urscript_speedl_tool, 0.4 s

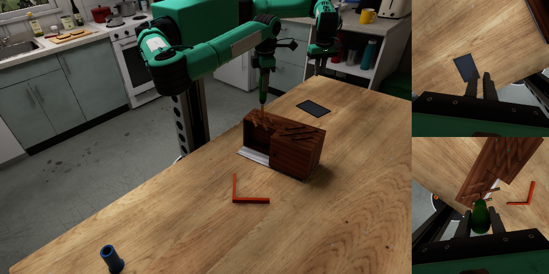R 170 460 872, 0 100 0, 5 0 -100, 34. L 443 522 1062, 0 100 0, -100 0 -2, 11. Base. Camera 1544, -6 61 79, 100 10 0

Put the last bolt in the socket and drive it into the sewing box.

speedl(in_tool([-0.002, -0.001, 0.003, 0.00, 0.00, 0.00]), a=5) # right
rq_move(254) # right
speedl(in_tool([0.000, 0.000, 0.000, 0.00, 0.00, 0.00]), a=5) # left
rq_move(229) # left
set_base([0.000, 0.000, 0.000])
